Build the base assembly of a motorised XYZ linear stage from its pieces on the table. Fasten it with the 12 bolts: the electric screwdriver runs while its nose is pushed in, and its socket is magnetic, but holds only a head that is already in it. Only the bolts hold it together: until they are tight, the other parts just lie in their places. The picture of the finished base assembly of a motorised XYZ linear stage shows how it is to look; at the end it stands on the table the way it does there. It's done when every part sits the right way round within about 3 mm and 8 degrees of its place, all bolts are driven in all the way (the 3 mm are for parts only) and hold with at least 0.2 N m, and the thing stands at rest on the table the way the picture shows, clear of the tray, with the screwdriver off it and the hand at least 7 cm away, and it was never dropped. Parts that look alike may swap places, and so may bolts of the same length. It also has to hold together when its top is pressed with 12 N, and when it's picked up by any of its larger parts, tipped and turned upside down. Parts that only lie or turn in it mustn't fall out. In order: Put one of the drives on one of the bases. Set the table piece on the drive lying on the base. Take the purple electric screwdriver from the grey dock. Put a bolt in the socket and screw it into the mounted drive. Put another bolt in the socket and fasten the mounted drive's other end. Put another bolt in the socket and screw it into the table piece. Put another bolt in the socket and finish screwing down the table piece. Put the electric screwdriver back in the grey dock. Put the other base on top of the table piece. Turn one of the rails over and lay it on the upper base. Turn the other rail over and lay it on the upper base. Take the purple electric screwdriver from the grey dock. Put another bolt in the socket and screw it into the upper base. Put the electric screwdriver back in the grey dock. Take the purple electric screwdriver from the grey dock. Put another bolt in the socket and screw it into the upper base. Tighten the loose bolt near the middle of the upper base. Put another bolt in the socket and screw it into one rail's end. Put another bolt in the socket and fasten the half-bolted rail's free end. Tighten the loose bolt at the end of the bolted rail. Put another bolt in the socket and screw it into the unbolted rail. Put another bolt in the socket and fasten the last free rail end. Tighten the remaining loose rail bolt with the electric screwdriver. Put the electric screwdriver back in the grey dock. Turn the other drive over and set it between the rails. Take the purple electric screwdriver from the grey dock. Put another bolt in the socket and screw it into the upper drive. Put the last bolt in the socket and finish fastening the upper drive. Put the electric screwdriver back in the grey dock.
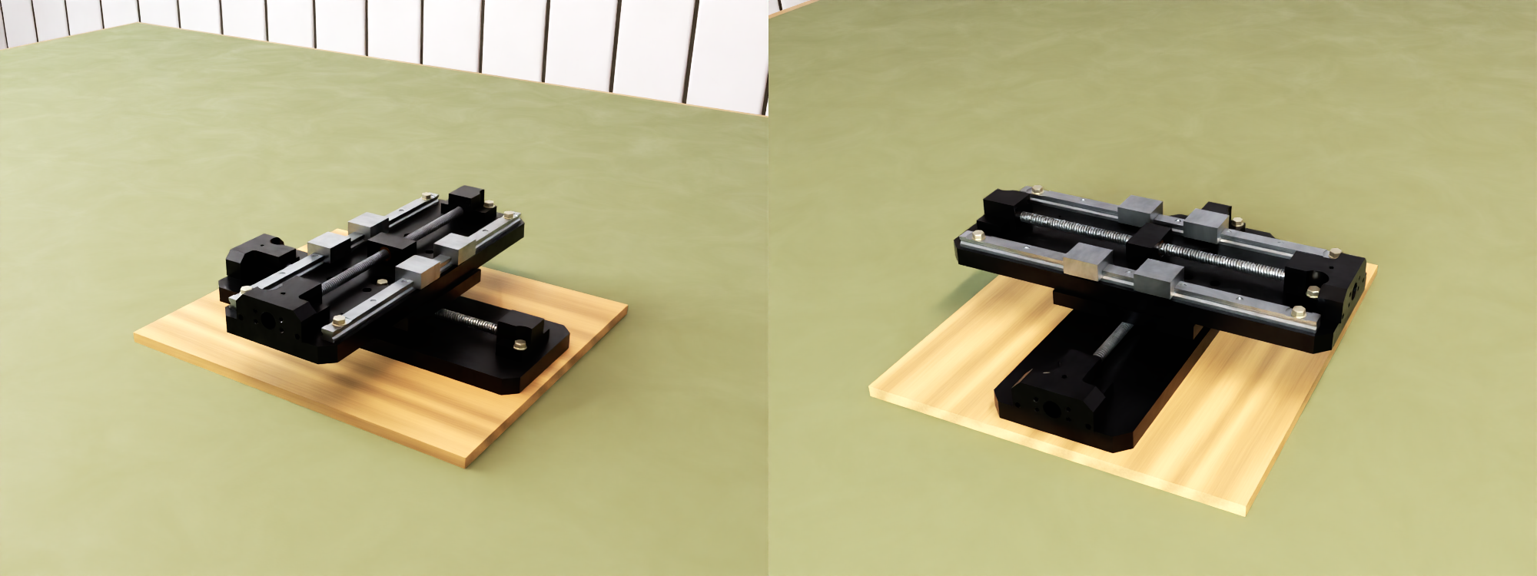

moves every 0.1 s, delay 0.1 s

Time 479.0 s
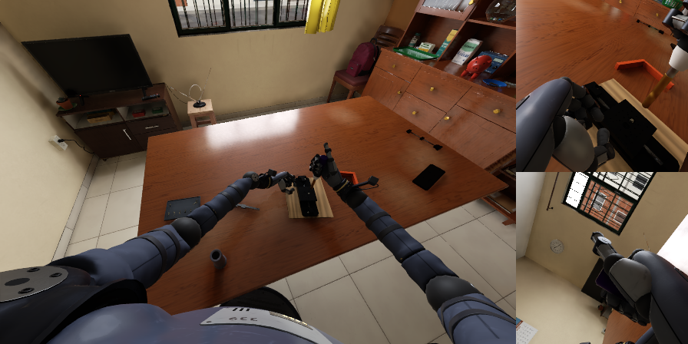C550 R543612358404472507510489599000t567596577i521535577m505532569r489529564l473539571e602611256 L539661360575557467459500409003t517466606i518440608m506457574r490459566l479461560e446618292 E509550

R500498500
hold
hold
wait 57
L496499499
L479495497502502503500
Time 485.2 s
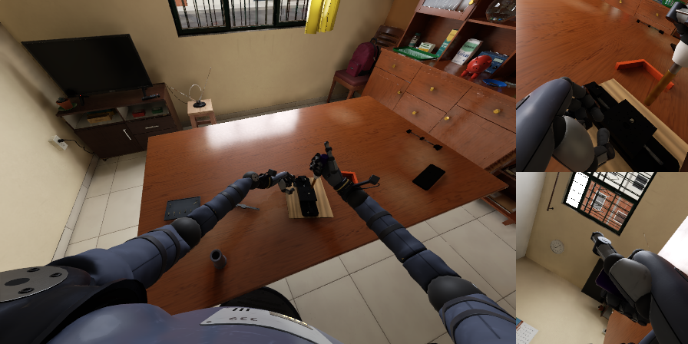C550 R543611358404472507510489599000t567596577i521535577m505532569r489529564l473539571e603611256 L539661360575557467459500409003t518466606i518440608m506457574r490459566l479461560e446618292 E509550

L459490495503504507500
L449488494503505508500
L449489492503505508500t500501500i500499499
L450491491503505508500
L451492492504506508500
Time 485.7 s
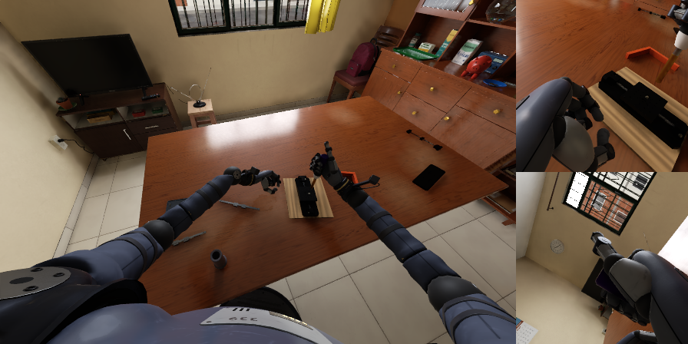C550 R543611358404472507510489599000t567596577i521535577m505532569r489529564l473539571e603611256 L517657357565568465453500412003t517467606i518440608m506457574r490459566l479461560e428618290 E509550

L451493492504506507500
L450495492503505507500
L449497493504505508500
L449497493504506508500
L450497493504506507500e466483491
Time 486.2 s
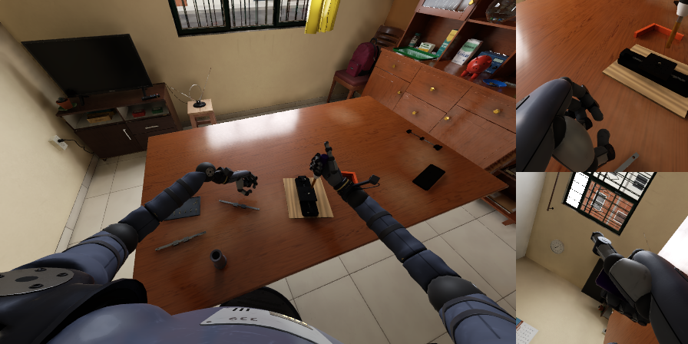C550 R543611358404472507510489599000t567596577i521535577m505532569r489529564l473539571e603611256 L490655353551579466445499416004t517467606i518439607m506457574r490459566l479461560e407613285 E509550

L451498492504505507500
L451499492504505507500
L452500493505505507500
L452502493505506507500
L451503492505506508500
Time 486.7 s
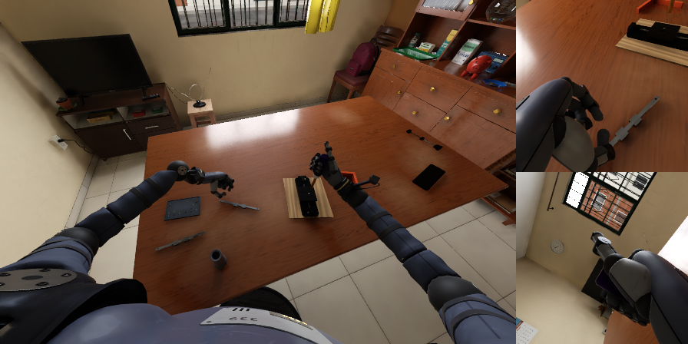C550 R543611358404472507510489599000t567596577i521535577m505532569r489529564l473539571e603611256 L463654349536588469438498422004t517467606i518439607m506457574r490459566l479461560e390604279 E509550

L450504491505505507500
L450506490505505507500
L450509490505505507500
L451511491505505507500
L452512491506505506500
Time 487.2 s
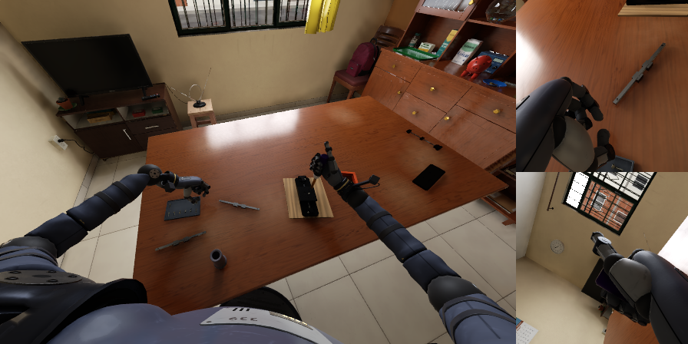C550 R543611358404472507510489599000t567596577i521535577m505532569r489529564l473539571e603611256 L435658344521594475431497428004t517467606i518439607m506457574r490459566l479461560e379595270 E509550

L454513492506505506500
L458513492505504506500
L464512493504503505500
L474509495503502504500
L484505497502502502500
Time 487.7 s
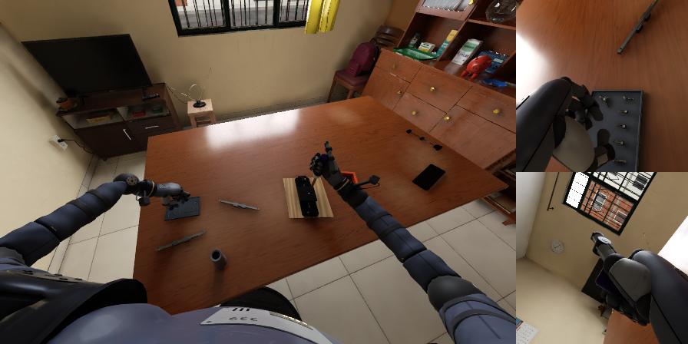C550 R543611358404472507510489599000t567596577i521535577m505532569r489529564l473539571e603611256 L414664341511598482427496432004t517467606i518439607m506457574r490459566l479461560e373589263 E509550

L493502499
hold
L500500500
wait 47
L501501499
L502508495e500500500
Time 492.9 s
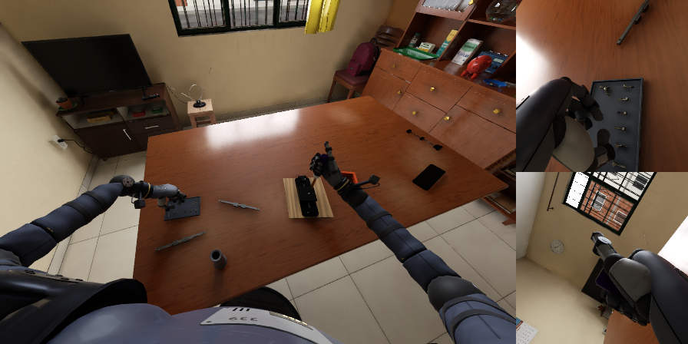C550 R543611358404472507510489599000t567596577i521535577m505532569r489529564l473539571e603611256 L410666340509598484425496433004t517467606i518439607m506457574r490459566l479461560e372589262 E509550

L504514492500500499500
L503515493
L503513495
L501510497
L500507499
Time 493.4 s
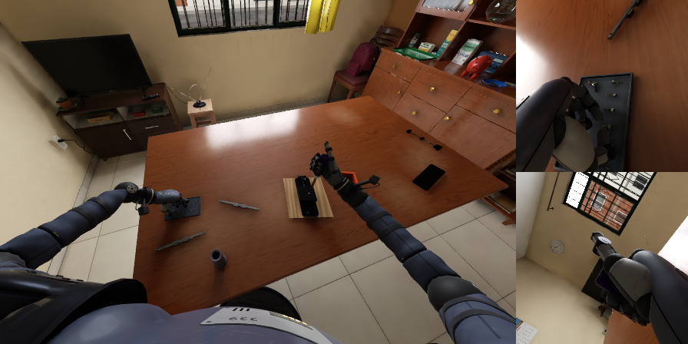C550 R543611358404472507510489599000t567596577i521535577m505532569r489529564l473539571e603611256 L412672337510598484425497433004t517467606i518439607m506457574r490459566l479461560e373591261 E509550

L500504500
hold
Li500499501
hold
Lt500500501
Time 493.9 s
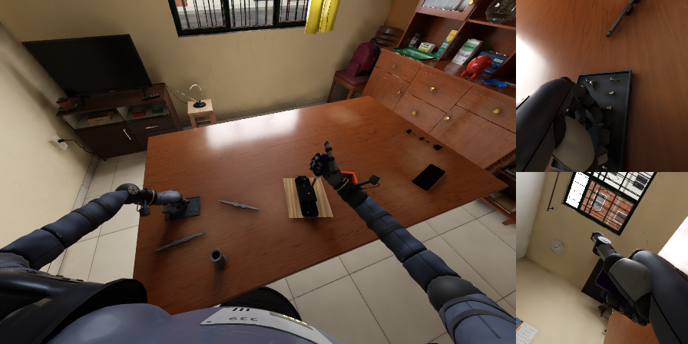C550 R543611358404472507510489599000t567596577i521535577m505532569r489529564l473539571e603611256 L411674337510598484425497433004t518467606i518440607m506457574r490459566l479461560e374592261 E509550

Li499499502
hold
Lt500501501
Li499498501
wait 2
Li499498502
hold
Li499497502
L500501500t500501500
hold
Lt500499500i500500501
Lt500498499i500502499
L500502499t501495498i501504498m500500498r500500498l500499498
L500502499t500494497i501506497m500500497r500500497l501500497
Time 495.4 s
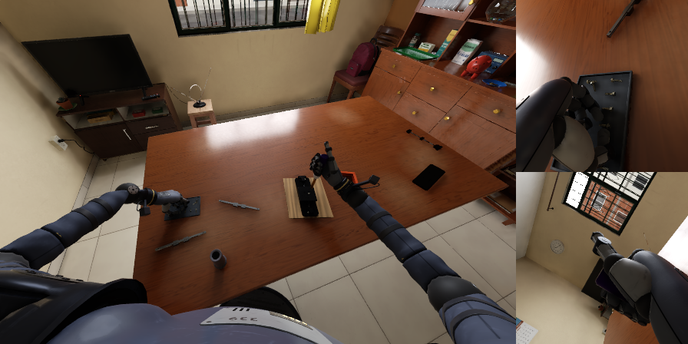C550 R543611358404472507510489599000t567596577i521535577m505532569r489529564l473539571e603611256 L412673337510598484425497433003t518466606i518440607m506457574r490459566l479461560e374592261 E509550

Lm500500497r500500497l501500497
L500501500t500497499m500500497r500500497l501500497
L500501500m500500497r500500497
Lt500499500i500501500m500500497l500500498
L500501499t500498500i500502500m500500497r500500497l500500498
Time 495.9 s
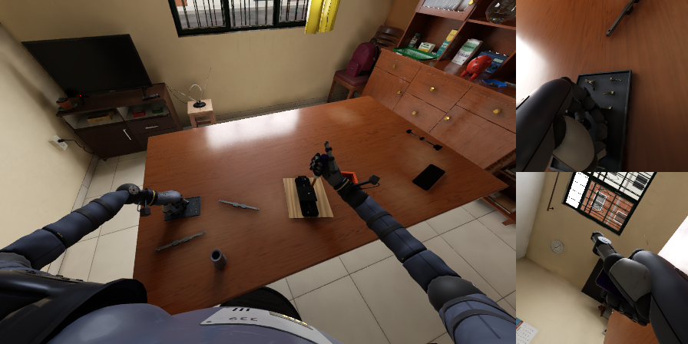C550 R543611358404472507510489599000t567596577i521535577m505532569r489529564l473539571e603611256 L412674337510598484425497433000t518460604i519445605m506457569r490460561l480461555e374592261 E509550

L500502499i500503500m500500497l500500498
Lt500498499m500500497r500499497l500499498
Lt500498500m500500497l500499498
Li500502500m500499498
Lt500496499i500503500r500499499l500499499
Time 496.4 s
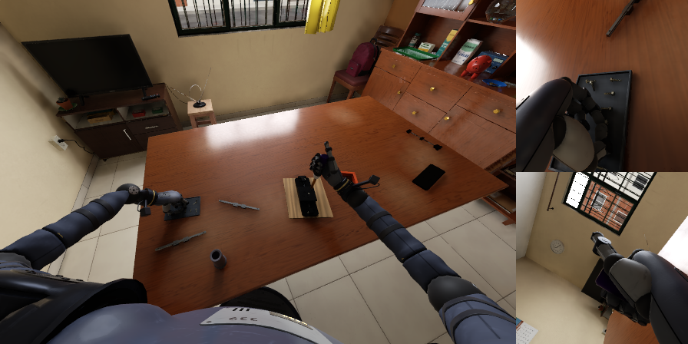C550 R543611358404472507510489599000t567596577i521535577m505532569r489529564l473539571e603611256 L412674338510598484425497433000t518460604i519446606m506457564r490459557l479460552e374593261 E509550

Lm500498499
Lt500497499i500502500r500499499
Lt500498500m500500501r499499500l500500501
L500502499m500501503r500500501
Lt500498499r500500502l500500502
Lm500500502
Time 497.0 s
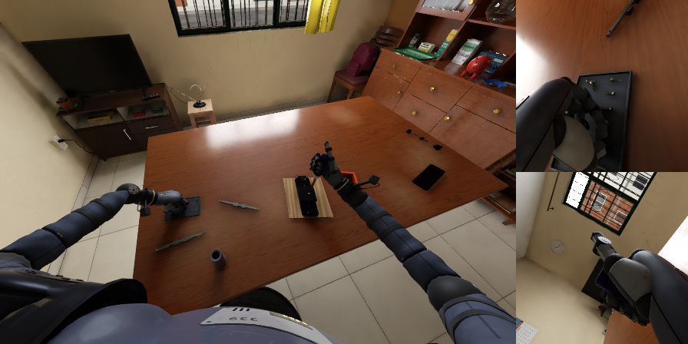C550 R543611358404472507510489599000t567596577i521535577m505532569r489529564l473539571e603611256 L412674338510598484426497433000t518460605i519446606m506456565r490458557l478459552e374592261 E509550

Lm500500502
Lr500500501
hold
Ll501501501
hold
Le514526488
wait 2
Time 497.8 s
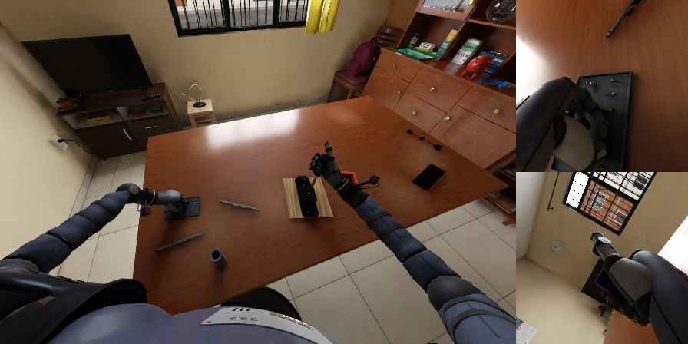C550 R543611358404472507510489599000t567596577i521535577m505532569r489529564l473539571e603611256 L412674338511598484426497433000t518460605i519447606m507456567r490458560l479460554e376596259 E509550

L499499499t500497499l500500499
L499497499m500500499r500500499
L500492500i500503499l500499499
L501489500t501497499i501504498
L500490500t501496498m500500498r500499499l500499499
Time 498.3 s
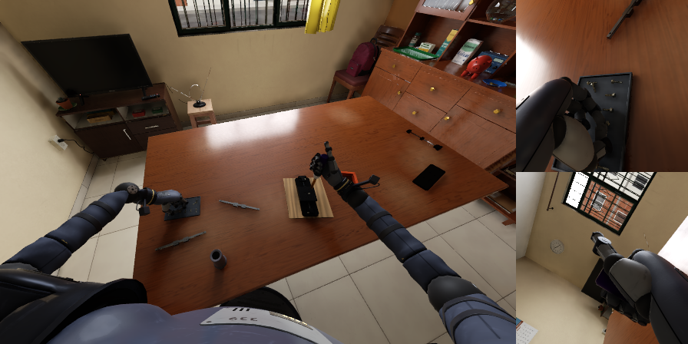C550 R543611358404472507510489599000t567596577i521535577m505532569r489529564l473539571e603611256 L412672337510598484425497433000t518460605i519446607m507456566r490458559l479459553e377598258 E509550

L500493500t501495498i501505497m500499498r499499498
Lm500499498l500499498
Lr500500498
Lm500500499
hold
Lm500500499
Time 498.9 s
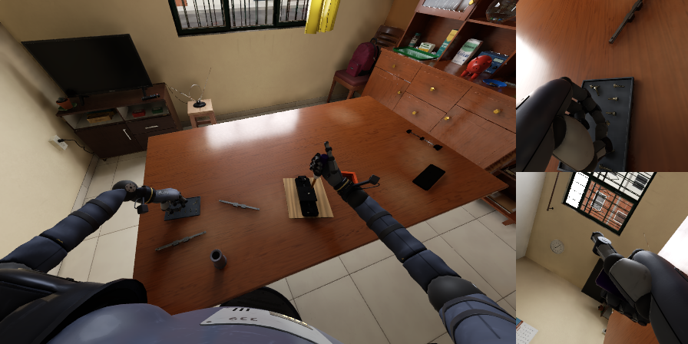C550 R543611358404472507510489599000t567596577i521535577m505532569r489529564l473539571e603611256 L412669337510598484425497433000t518459605i519447607m507455564r490457556l478458551e376596257 E509550

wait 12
R499499499 L500499499
R496499497501499500500 L500496499
R492498493502497500500 L501492500499500499500
R485498487504493500500 L504489498498500498500
R479498481506490501500 L509487497496499497500
R473497476508487502500 L513485495494498495500i501506497
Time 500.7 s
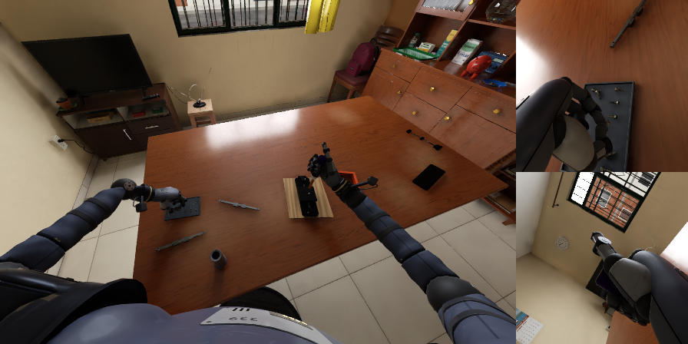C550 R540610355404471501505486599000t567596577i521535577m505532569r489529564l473539571e603611256 L413666337511598483425497433000t518459605i519447607m507455563r490457556l478458551e375595258 E509550

R470497472509486502500 L517484494493497493500
R467497470509485502500 L520483492492497492500
R467497469509485503500 L522483492491497492500
R466496469509485504500 L523485492491496491500
R466497469509485504500m500502494 L524489492491496491500
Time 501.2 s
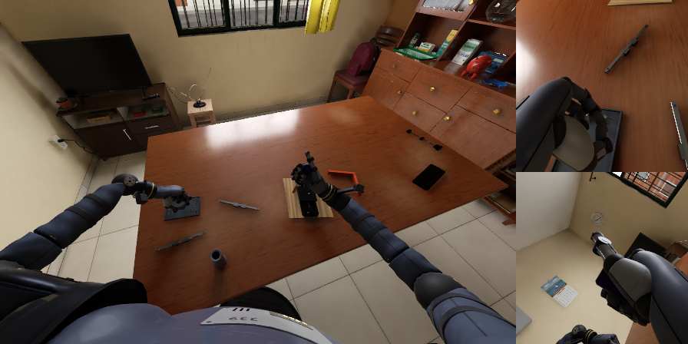C550 R524609339409468472481471594000t567596577i521535577m505532569r489529564l473539571e598614259 L423658333524593471428497430000t518460606i519447607m507455563r490457556l478458551e374593258 E509550

R465497470508485504500e480508507 L524493493491497491500
R466498470508485504500 L524496494491497491500t500495498
R465499470508486505500 L523499493491496490500
R465499470508486506500 L523500491491496490500i501505496
R465499469507485506500 L523500491492496491500
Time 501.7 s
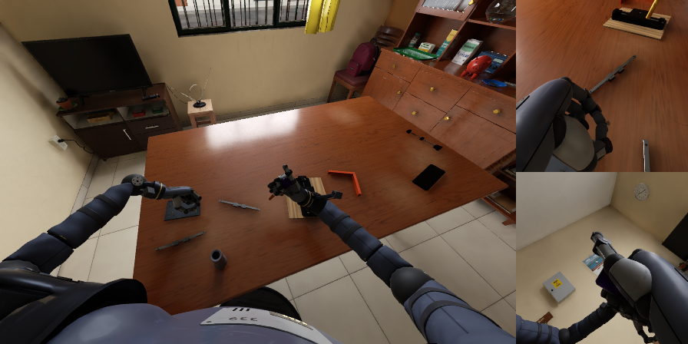C550 R506608321424467445461455580000t567596577i521535577m505532569r489529564l473539571e587618262 L436654329541581459433497426000t518459606i519447608m507455563r490457556l478458551e377598259 E509550

R466499469507485506500 L523500491492497491500
R467497469507485507500 L523502492492497490500
R468497469506486507500 L523503493492496490500
R470500471506487506500m500502494 L523503492492496490500
R474505476505489505500 L523501491493497490500i501506496
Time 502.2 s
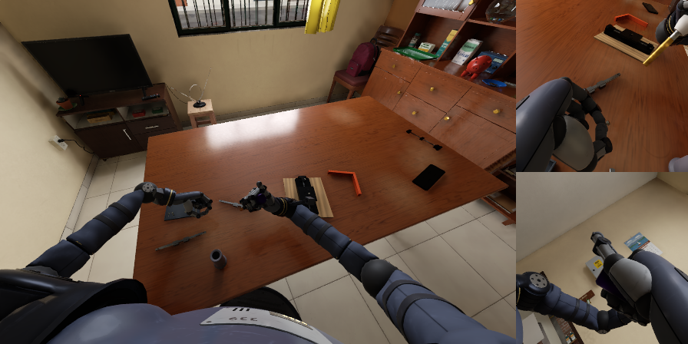C550 R489607303446466423448441562000t567596577i521535577m505532569r489529564l473539571e573621267 L449654324557565451437497422000t518459606i519447607m507455563r490457556l478458551e382604257 E509550

R484509486503493503500 L522501491493497491500
R495511494 L521501492493497492500
R500509499r500502495 L519500493494497492500
R501505500 L517500494496497493500e506507496
R500502500501500500500 L513500495496498495500
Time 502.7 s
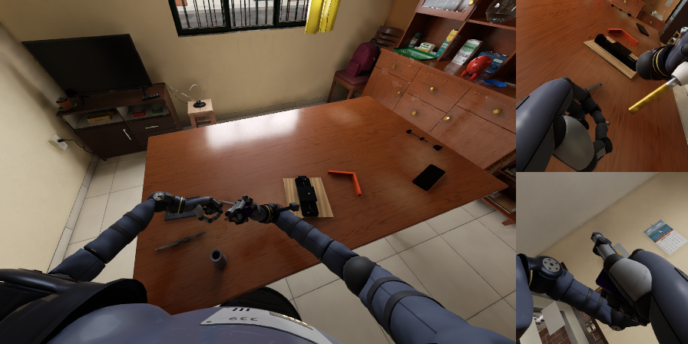C550 R482612296457467416445436554000t567596577i521535577m505531569r489529563l473539571e563622268 L461654320570548447441497419000t518459606i519447607m507455563r490457556l478458551e388611255 E509550

L510499496497499496500
R500499500501500500500m500502494 L507499498498499497500t500496498
L505500498499499498500
hold
hold
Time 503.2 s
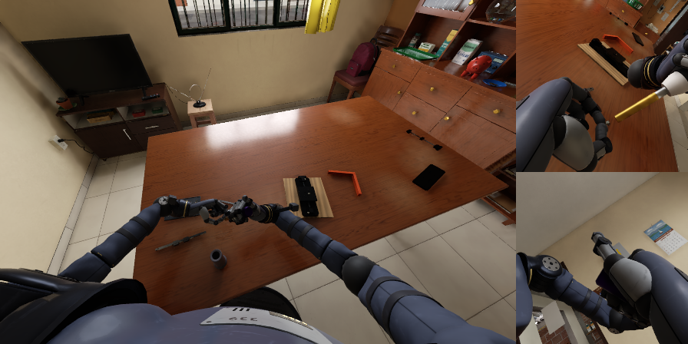C550 R482612296457467416445436553000t567596577i521535577m505531569r489529563l473539571e563622269 L466653319574541447443497418000t518459606i519447607m507455563r490457556l478458551e390613254 E509550

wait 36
Li501506495
hold
hold
hold
hold
hold
hold
hold
hold
hold
hold
L500499500500499500500
L500499500501498499500
